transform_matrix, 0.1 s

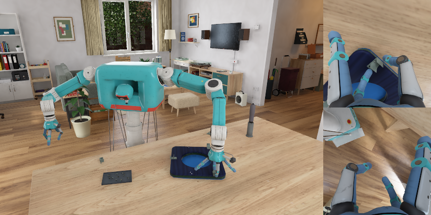R 386 -366 100, 0 0 -100, 42 -91 0, 37, tips 0 -25 123, 96 0 109, 0 26 123, -94 0 111. L 413 605 46, -1 -1 -100, 98 20 -1, 38, tips 0 26 123, 92 0 112, 0 -25 123, -96 0 108. Base. Camera 1389 609 703, -91 -26 -32, -27 96 -2
right matrix: 0.908 0.419 -0.004 0.386 0.419 -0.908 0.000 -0.366 -0.003 -0.002 -1.000 0.100; gripper: 0.037; thumb: 0.000 -0.025 0.123; index: 0.096 0.000 0.109; middle: 0.000 0.026 0.123; ring: -0.094 0.000 0.111
left matrix: -0.199 0.980 -0.009 0.413 0.980 0.198 -0.006 0.605 -0.004 -0.010 -1.000 0.046; gripper: 0.038; thumb: 0.000 0.026 0.123; index: 0.092 0.000 0.112; middle: 0.000 -0.025 0.123; ring: -0.096 0.000 0.108
base: 0.000 0.000 0.000

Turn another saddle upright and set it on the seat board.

right matrix: 0.908 0.419 -0.004 0.386 0.419 -0.908 0.000 -0.367 -0.004 -0.002 -1.000 0.100; gripper: 0.038; middle: 0.000 0.025 0.123; ring: -0.096 0.000 0.108
left matrix: -0.207 0.978 -0.008 0.414 0.978 0.207 -0.006 0.596 -0.004 -0.009 -1.000 0.071; index: 0.096 0.000 0.108; ring: -0.096 0.000 0.109
